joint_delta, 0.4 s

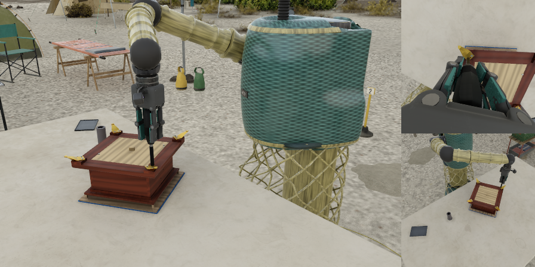R joints 113 -3 77 86 -66 -79 41, 635 311 259, 1 1 -100, 68 -73 0, 29. Torso joints 586. Base. Camera 788 1321 661, -27 -89 -37, -96 30 -1

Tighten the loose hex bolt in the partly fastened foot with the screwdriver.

R497499497499499503503471 B500500500
